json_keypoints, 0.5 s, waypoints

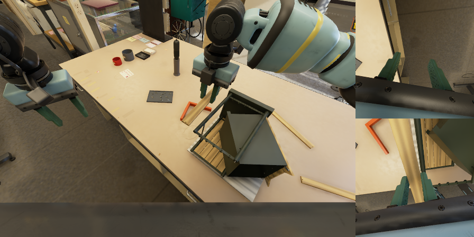R 509 -100 260, 0 0 -100, -62 -79 0, 25. L 419 296 269, 0 0 -100, -49 87 0, 56. Base. Head 0 52. Camera 179 -1 569, 62 0 -79, 0 -100 0
{"right": {"points": [509.0, -99.8, 380.3, 522.8, -81.8, 260.4, 495.2, -117.2, 260.3]}, "left": {"points": [419.1, 296.4, 389.3, 400.4, 329.5, 269.4, 437.6, 263.5, 269.3]}, "base": [0.0, 0.0, 0.000], "head": [-0.001, 0.908]}

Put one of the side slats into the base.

{"right": {"points": [508.7, -98.8, 380.6, 519.5, -84.8, 260.6, 497.8, -112.5, 260.6]}, "left": {"points": [418.7, 297.4, 389.3, 400.1, 330.4, 269.3, 437.3, 264.4, 269.3]}, "base": [-52.4, -51.8, -0.077]}
